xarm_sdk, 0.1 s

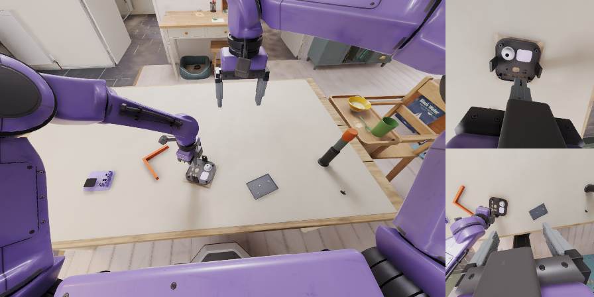R 483 -79 378, 0 0 -100, 0 -100 0, 94. L 473 88 88, 0 2 -100, -92 40 1, 2. Base. Camera 124 -7 651, 59 -5 -81, -8 -100 0
right.set_servo_cartesian([483.1, -79.0, 378.3, -180.0, 0.0, 0.0])
right.set_gripper_position(850)
left.set_servo_cartesian([472.7, 88.1, 88.4, 179.5, 0.7, -113.3])
left.set_gripper_position(15)
base.move(0.0, 0.0, 0.0)

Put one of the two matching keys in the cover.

right.set_servo_cartesian([483.0, -78.1, 378.3, -180.0, 0.0, 0.0])
left.set_servo_cartesian([477.7, 76.8, 52.7, 179.8, 0.3, -111.2])
left.set_gripper_position(0)
